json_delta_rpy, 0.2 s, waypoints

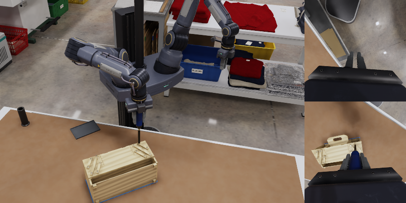R 477 -301 301, 0 -1 -100, 24 97 -1, 30. L 345 330 312, 0 -1 -100, -26 97 -1, 11. Base. Camera 1339 -799 1186, -66 43 -62, 54 84 2

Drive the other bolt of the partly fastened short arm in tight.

{"right": {"position": {"x": 0.1, "y": -1.4, "z": -0.7}, "rotation": {"roll": 0.3, "pitch": 0.3, "yaw": 0.0}, "grip": 0.00}, "left": {"position": {"x": 0.0, "y": 0.1, "z": 0.0}}}
